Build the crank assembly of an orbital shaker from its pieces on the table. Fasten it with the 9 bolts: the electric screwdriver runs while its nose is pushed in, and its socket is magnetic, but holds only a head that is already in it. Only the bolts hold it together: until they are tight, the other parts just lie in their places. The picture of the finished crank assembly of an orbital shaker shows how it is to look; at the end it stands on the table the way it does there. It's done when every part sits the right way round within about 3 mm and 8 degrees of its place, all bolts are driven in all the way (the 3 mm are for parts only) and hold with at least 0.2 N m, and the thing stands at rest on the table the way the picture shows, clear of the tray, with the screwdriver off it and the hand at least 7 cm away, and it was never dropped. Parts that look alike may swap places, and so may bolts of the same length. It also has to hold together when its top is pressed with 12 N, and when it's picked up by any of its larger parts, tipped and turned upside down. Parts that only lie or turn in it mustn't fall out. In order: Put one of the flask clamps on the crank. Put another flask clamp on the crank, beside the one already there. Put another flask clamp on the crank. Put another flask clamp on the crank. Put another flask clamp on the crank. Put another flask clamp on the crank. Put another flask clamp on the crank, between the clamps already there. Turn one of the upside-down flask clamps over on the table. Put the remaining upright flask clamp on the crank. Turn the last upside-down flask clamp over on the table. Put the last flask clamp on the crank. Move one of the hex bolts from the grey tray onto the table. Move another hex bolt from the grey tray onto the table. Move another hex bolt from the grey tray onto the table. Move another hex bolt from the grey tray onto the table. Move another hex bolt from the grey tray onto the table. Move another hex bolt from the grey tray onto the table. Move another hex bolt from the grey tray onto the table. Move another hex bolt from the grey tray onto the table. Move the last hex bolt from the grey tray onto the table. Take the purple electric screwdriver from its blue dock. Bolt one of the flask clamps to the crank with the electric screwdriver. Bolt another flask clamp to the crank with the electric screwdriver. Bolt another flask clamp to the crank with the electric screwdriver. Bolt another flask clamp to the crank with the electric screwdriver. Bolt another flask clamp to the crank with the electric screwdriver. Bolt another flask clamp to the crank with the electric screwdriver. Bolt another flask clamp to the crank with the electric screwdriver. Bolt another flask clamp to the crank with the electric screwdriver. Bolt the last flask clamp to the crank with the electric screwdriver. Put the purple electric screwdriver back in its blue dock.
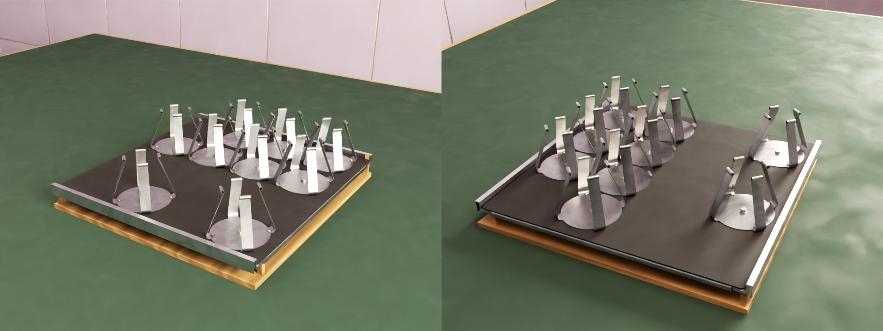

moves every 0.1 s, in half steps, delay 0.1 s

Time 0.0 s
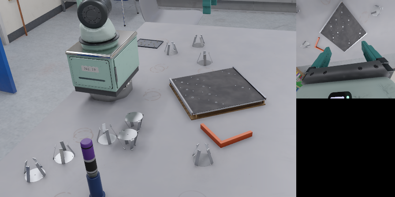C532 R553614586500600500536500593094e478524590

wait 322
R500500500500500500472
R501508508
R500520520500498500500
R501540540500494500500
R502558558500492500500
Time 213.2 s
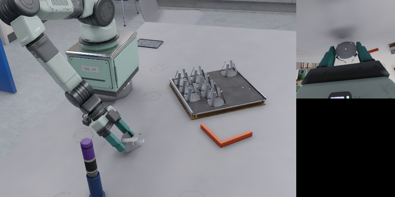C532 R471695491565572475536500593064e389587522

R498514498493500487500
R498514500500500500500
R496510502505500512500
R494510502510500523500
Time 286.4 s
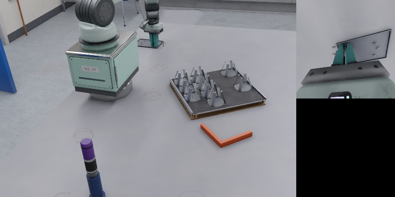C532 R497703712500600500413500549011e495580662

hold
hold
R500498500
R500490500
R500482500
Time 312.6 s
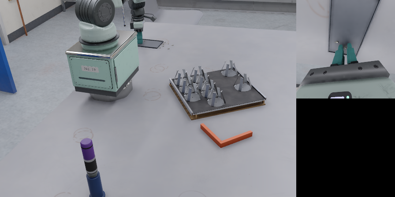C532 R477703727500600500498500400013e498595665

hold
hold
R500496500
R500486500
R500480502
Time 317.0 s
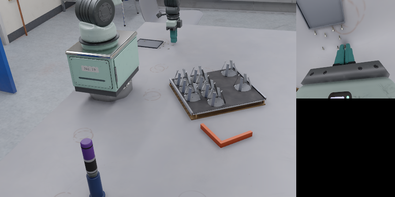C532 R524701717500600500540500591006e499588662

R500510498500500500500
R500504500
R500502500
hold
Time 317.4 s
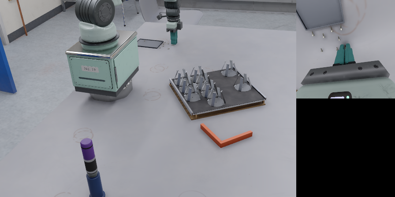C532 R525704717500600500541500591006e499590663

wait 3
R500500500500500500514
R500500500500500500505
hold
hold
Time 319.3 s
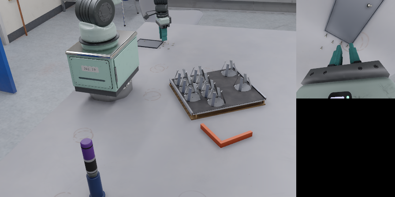C532 R508698722500600500458500591024e496584663

R445496516500422500500
R449496516500424500500
R447496518500424500500
R447498518500422500500
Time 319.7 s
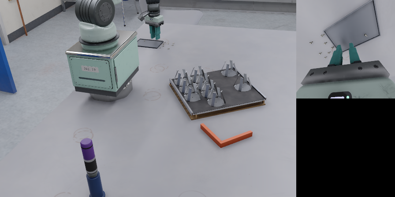C532 R498697725500600500421500561024e495584664

R447500518500424500500
R449500518500428500500
R457498515500436500500
R469498512500452500500
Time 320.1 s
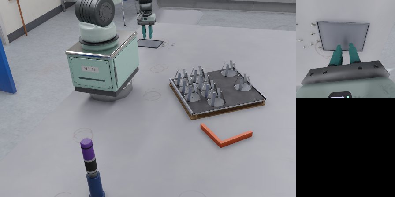C532 R486697729500600500400500508024e492586667

R481498508498468500500e502510502
R490500503500484500500
hold
R500500500
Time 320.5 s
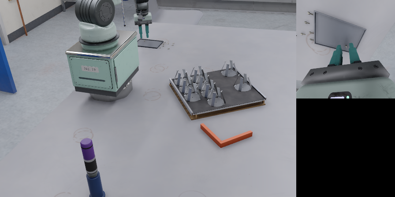C532 R484697730500600500400500493024e492587667

hold
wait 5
R500504500500500500490
R500514500
R500522500
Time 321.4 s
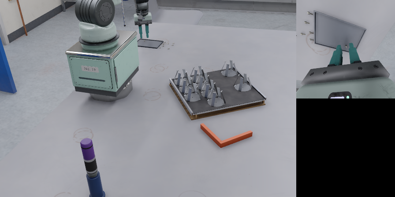C532 R484697730500600500400500493024e492587667

R500524500500502500500
R500520500
R498516500
R498512500
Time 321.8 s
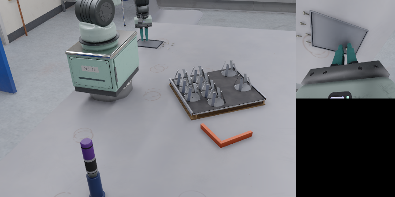C532 R484702730500600500400500494014e492590668

R500508502
R502506500
hold
hold
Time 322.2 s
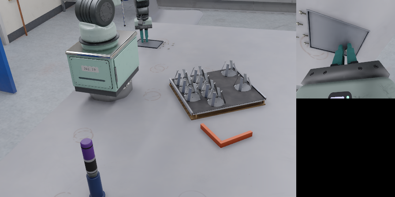C532 R484703730500600500400500494014e492591668

R500500500500500500486
hold
hold
hold
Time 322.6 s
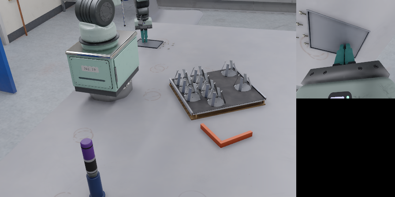C532 R484703730500600500400500494006e492591668

hold
R500492500
R500484500
R500480500
R500482500
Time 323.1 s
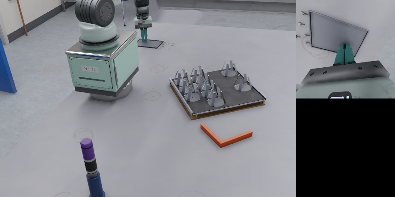C532 R484701730500600501400500494006e492590668

R500488500
hold
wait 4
R502500500500498500500
R515500491500488500500
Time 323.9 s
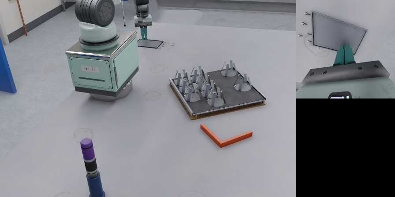C532 R484699730500600500400500494006e492588667

R533500479500476500500
R553498464500458500500
R571498452498444500500
R586500445498434500500
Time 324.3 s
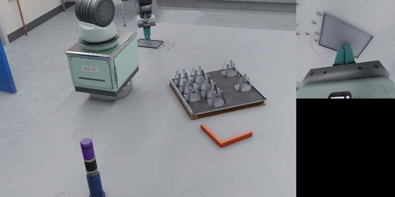C532 R491699725500600501404500473006e500587662

R592502443500428500500
R590502441500428500500
R592500439500428500500e565510429
R584498441500434500500
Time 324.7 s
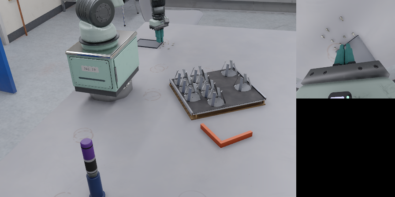C532 R510699713500600500429500430006e513589649

R567500453500444500500
R544510469500462500500
R525518482500478500500
R510520493
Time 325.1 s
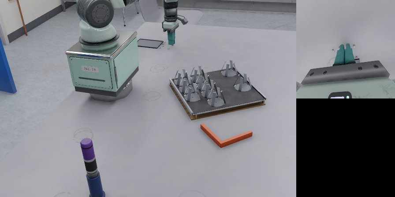C532 R522700705499600500455500411006e519590641

R502518498
R498514500
R500508500
R500504500
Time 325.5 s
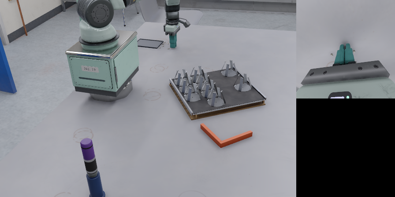C532 R523703704500600500459500409006e519593641

hold
hold
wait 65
R500500500500498500514
R500500500500498500505
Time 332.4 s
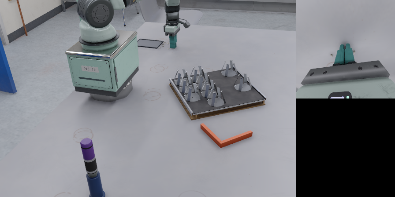C532 R523704704500600501459500409006e519593641

hold
hold
hold
hold
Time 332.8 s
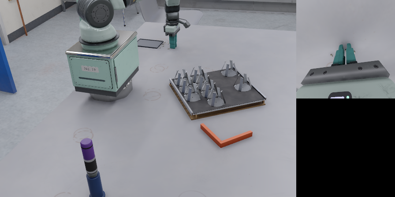C532 R523704704500600501459500409011e519593641

R500498500
R500484500
R500466500
R500446502
R502434498498502500540
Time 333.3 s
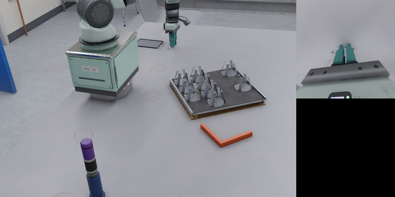C532 R523698704500600501459500409011e519589640

R512432477498508498540
R522444450498512494540
R534462421495518492540e508444445
R541476405493522492540
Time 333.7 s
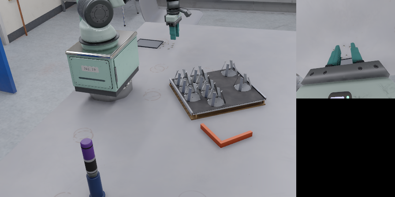C532 R527686696503600499452500412047e519577632

R546486394493526490500
R544490394493526490500
R546490392493526490500
R546490392491526493500
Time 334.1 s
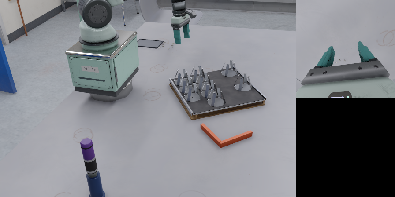C532 R536684674509599493437501422072e520568621

R542490396491526493500
R540490395491526493500
R536492393491524493500
R531492387489524493500e496476454
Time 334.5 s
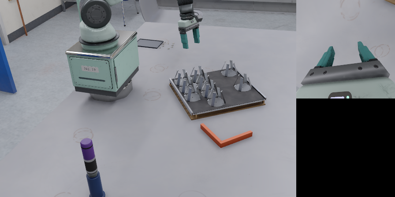C532 R545682652512598486424500435072e519561612

R527494388489526493500
R523492386489528493500
R519490388489526493500
R515488386490526495500
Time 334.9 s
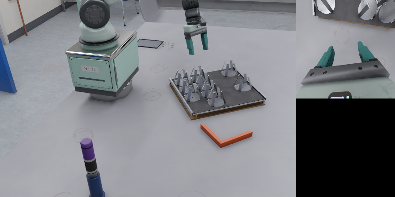C532 R550680629514596477413500450072e518556603

R511488383490526495500
R507488385488526495500
R503490389488526497500
R501492388488526497500
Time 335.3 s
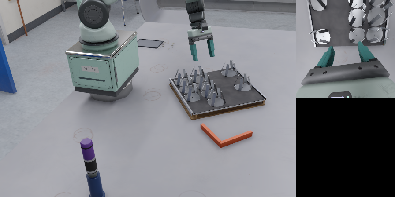C532 R552678606512594467406500467072e516553596

R497490384488526497500e493492456
R495490386488524497500
R489492386488526499500
R485492385488526499500
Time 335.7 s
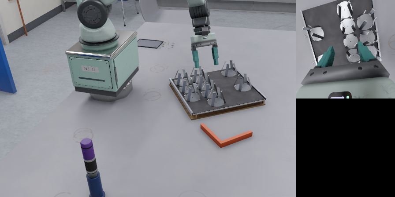C532 R551676582507590458401500485072e514551587

R479492389488526499500
R478492391488526499500
R474490392488526501500
R469490390488526501500
